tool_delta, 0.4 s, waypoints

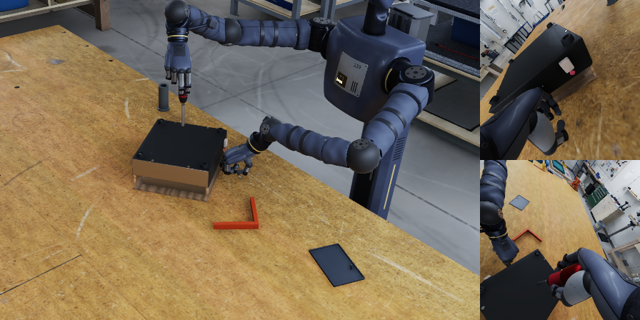R -117 833 1641, -2 100 9, 15 9 -98, 22, tips 15 29 124, 23 67 125, 6 66 124, -10 43 56, -22 42 51. L 55 1127 1622, 0 100 0, 99 0 -14, 2, tips 18 -34 107, 18 -59 108, 6 -44 74, -10 -40 66, -21 -40 59. Base. Camera 1152, 4 55 84, 100 -6 0

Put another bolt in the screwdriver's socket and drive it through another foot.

R500500499500500500485t501518494i499491498m500493497r500500500l500500500 L500503499500500495499t500500500i500500500m500500500r500500499l500500500 B500500500
